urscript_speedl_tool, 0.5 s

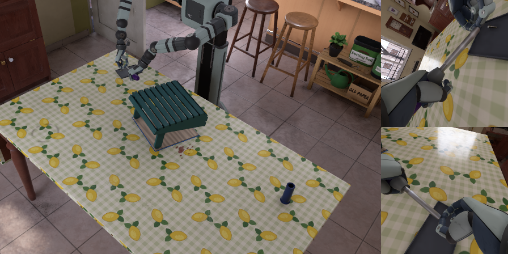R -310 1402 2002, 59 78 -19, -75 45 -49, 0, tips 15 34 90, 16 44 91, 6 38 53, -8 36 47. L -250 1413 1871, -1 98 -18, 93 7 35, 0, tips 29 -53 87, 16 -30 59, 4 -29 58, -7 -27 53. Base. Camera 1449, 5 69 73, 100 -7 0

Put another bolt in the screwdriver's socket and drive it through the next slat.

speedl(in_tool([-0.004, -0.001, 0.002, 0.26, 0.00, 0.07]), a=5) # right
rq_move(255) # right
set_thumb([0.000, 0.000, 0.000]) # right
set_index([0.000, 0.000, 0.000]) # right
set_middle([0.000, 0.000, 0.000]) # right
set_ring([0.000, 0.000, 0.000]) # right
speedl(in_tool([0.000, 0.000, 0.000, 0.00, 0.00, 0.00]), a=5) # left
rq_move(255) # left
set_thumb([0.000, 0.000, 0.000]) # left
set_index([0.000, 0.000, 0.000]) # left
set_middle([0.000, 0.000, 0.000]) # left
set_ring([0.000, 0.000, 0.000]) # left
set_base([0.000, 0.000, 0.000])
